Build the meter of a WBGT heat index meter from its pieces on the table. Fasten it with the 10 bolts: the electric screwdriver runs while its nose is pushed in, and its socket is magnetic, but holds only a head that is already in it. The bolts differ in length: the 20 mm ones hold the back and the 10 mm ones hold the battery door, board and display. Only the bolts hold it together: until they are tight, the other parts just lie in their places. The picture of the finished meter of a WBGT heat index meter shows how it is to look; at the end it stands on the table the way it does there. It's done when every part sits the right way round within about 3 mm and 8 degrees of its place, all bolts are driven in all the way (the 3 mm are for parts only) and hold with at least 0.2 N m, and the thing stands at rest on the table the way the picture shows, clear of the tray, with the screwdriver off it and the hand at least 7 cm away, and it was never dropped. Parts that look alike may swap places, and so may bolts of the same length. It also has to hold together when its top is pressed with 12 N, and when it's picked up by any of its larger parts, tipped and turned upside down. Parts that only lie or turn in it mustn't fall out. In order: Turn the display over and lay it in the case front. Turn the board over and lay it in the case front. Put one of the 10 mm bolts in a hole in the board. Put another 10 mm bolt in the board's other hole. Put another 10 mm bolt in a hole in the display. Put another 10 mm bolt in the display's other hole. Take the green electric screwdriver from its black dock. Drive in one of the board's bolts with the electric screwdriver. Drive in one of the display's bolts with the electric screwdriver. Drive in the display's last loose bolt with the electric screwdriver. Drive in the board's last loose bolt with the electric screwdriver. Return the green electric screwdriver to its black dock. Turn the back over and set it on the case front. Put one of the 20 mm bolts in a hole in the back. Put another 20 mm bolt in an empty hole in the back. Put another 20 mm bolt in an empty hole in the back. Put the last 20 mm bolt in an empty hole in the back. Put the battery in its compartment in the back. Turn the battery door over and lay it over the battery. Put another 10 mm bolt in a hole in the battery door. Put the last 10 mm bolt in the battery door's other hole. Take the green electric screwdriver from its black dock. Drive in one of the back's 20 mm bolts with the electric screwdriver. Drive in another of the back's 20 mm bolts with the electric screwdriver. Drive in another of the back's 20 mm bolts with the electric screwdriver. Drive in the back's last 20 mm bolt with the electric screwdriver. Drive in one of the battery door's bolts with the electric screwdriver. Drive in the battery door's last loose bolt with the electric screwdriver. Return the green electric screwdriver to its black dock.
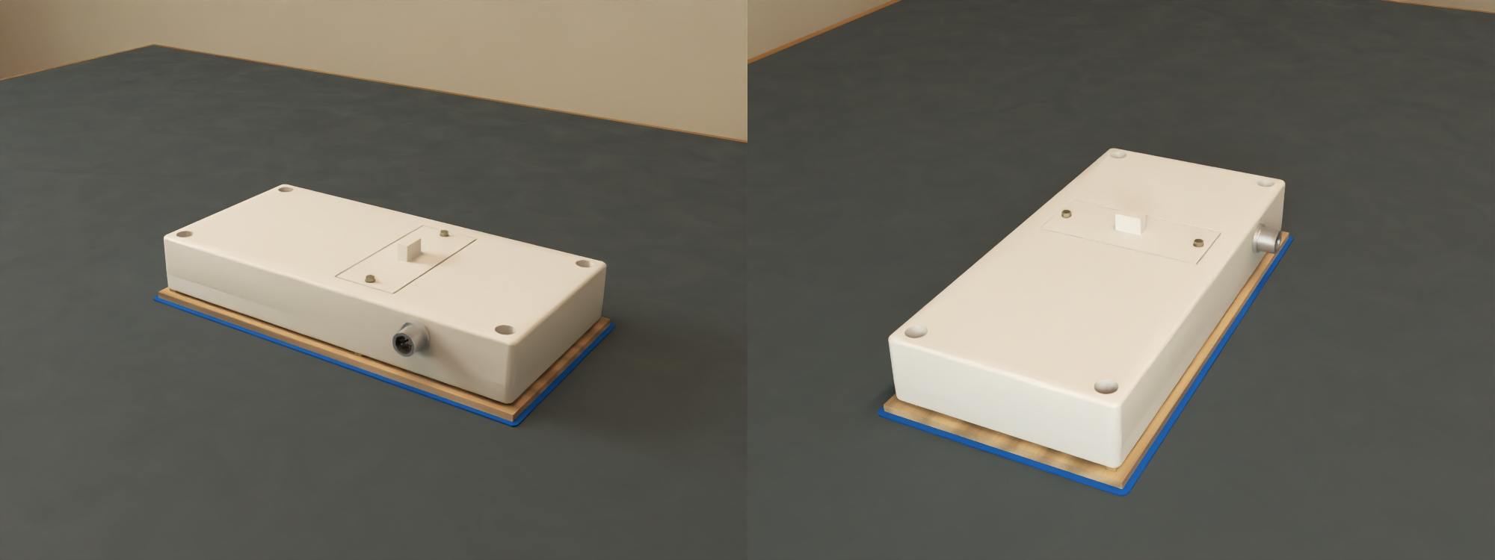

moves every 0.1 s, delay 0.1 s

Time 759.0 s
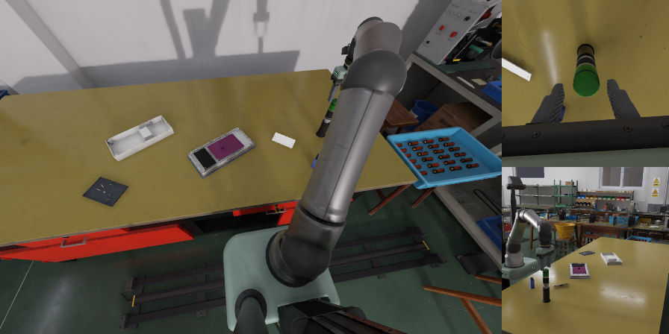C556 R592611411500600499599500516055e556544328

R499525500
R499526500
R500525499
R501521499
R501515500
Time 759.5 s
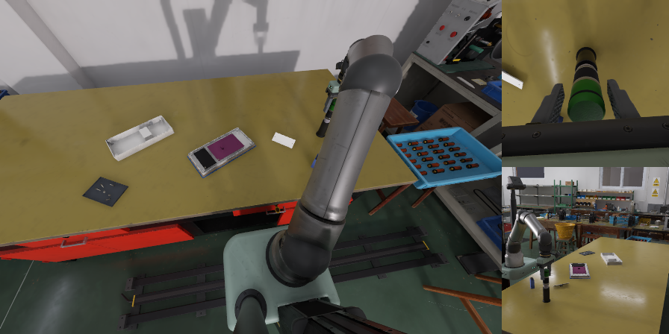C556 R592625410500600499599501516055e557546330

R500510500
hold
hold
R500500500500500500460
R500500500500500500460
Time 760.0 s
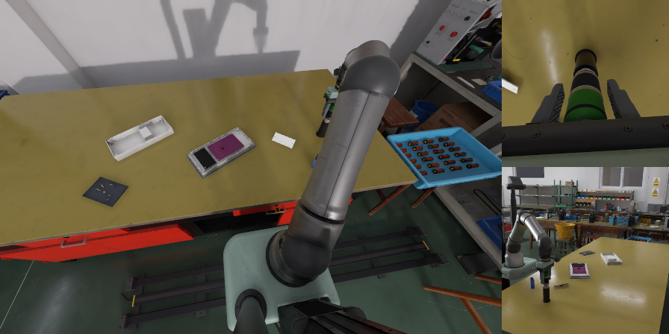C556 R592629410500600499599501516055e557547330

R500500500500500500460
R499500500500500500490
R499500500500500500490
R499500500500500500490
hold
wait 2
